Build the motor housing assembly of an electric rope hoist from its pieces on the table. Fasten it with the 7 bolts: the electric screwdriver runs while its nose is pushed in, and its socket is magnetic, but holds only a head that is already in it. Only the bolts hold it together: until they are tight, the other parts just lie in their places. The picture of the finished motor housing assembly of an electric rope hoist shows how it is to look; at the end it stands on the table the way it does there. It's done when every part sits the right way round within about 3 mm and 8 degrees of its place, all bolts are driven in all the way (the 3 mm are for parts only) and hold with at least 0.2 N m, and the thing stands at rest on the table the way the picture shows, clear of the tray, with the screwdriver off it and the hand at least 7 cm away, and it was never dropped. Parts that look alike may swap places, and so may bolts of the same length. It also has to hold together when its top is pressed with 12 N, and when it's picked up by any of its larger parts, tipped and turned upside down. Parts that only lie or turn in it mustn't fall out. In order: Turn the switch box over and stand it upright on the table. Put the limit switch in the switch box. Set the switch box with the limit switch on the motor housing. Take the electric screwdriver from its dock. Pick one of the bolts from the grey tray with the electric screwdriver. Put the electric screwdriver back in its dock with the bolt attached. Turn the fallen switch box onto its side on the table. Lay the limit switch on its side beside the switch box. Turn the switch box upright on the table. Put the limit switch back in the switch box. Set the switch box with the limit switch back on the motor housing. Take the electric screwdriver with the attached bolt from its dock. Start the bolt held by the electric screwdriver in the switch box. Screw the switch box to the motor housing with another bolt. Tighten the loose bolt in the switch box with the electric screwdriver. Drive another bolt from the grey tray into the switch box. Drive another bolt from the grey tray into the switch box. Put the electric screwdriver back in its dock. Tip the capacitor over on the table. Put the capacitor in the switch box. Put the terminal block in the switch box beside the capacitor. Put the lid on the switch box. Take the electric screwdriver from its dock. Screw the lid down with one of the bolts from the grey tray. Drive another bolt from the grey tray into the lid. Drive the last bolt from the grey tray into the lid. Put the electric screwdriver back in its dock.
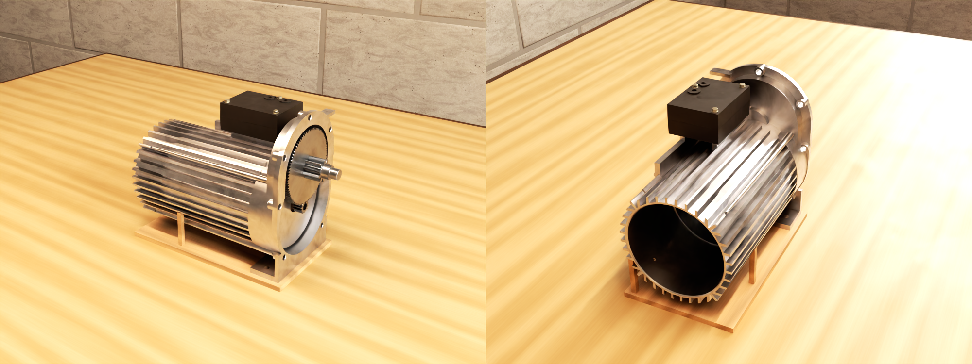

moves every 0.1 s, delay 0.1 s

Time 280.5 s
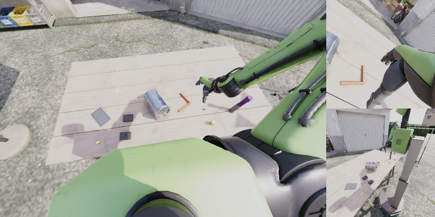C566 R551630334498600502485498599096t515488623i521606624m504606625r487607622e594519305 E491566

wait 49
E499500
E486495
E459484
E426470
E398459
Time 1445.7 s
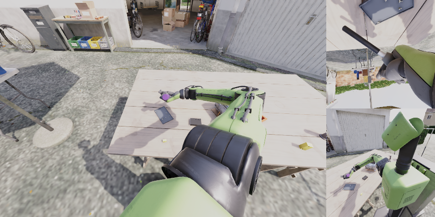C550 R495622392416477549455579458000t510558620i519546619m505546575r491535564e581577323 E452550

R502492489508487494500
R501492488507486494500
R502493487507486494500
R501493487507486495500
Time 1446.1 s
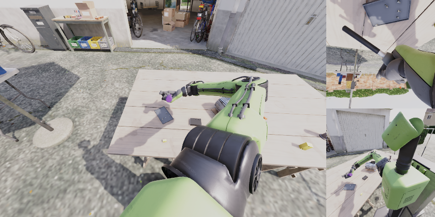C550 R496619386406480527470587461000t510558620i519546619m505546575r491535564e580568327 E452550

R500492487507485496500
R500491486506485496500
R500492486505485496500
R501492486505484496500
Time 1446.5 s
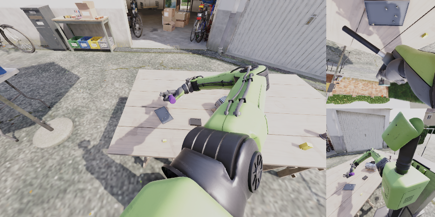C550 R496616379401483504483592465000t510558620i519546619m505546575r491535564e577559331 E452550

R501493486505484496500
R500493485505484497500
R500493484504483498500
R501493484503483498500
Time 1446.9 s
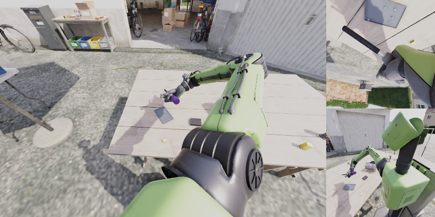C550 R496614372403488479495595470000t510558620i519546619m505546575r491535564e572551335 E452550

R500493484502483498500
R500493484502483498500
R500493484501483499500
R500492485500483499500
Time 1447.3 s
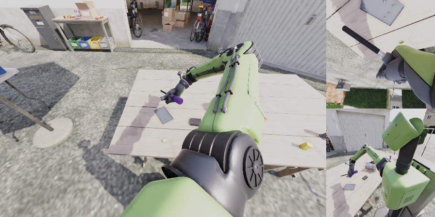C550 R497611364412491454504596473000t510558620i519546619m505546575r491535564e565545339 E452550

R500492485500483499500
R500493488500486500500
R500494491499489500500
R500496494499493500500
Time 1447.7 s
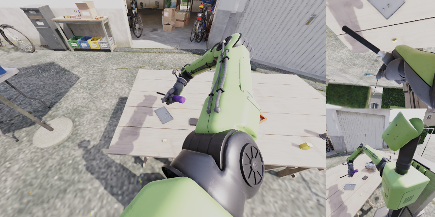C550 R497608357424491436510596474000t510558620i519546619m505546575r491535564e557540343 E452550

hold
hold
R499500500501500499500
hold
R499501500
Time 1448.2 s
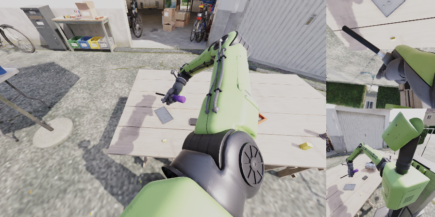C550 R497607355427490432511596474000t510558620i519546619m505546575r491535564e554539344 E452550

R499507500e499506500
R499515500e499515500
R499522501e499523500
R499525502e499526500
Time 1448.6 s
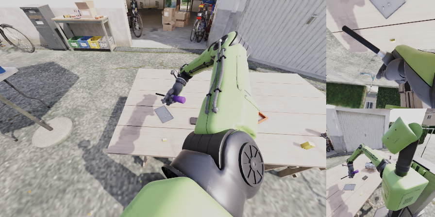C550 R497608355427491432511596475000t510558620i519546619m505546575r491535564e554538344 E452550

R499525501e499527500
R499522501e499525500
R499516501e499520500
R499508501
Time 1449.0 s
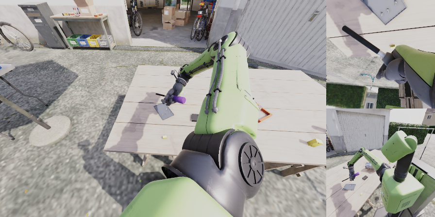C550 R498608355427491433511596475000t510558620i519546619m505546575r491535564e554538344 E452550

hold
R499499500501500499500
hold
hold
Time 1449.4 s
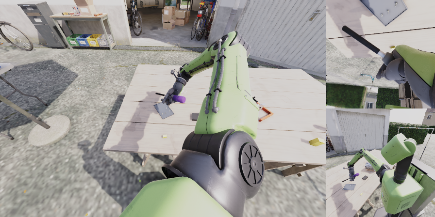C550 R498608356427491432511596475000t510558620i519546619m505546575r491535564e554539344 E452550

hold
R499502500
R499507499e500509500
R499515500e500517500
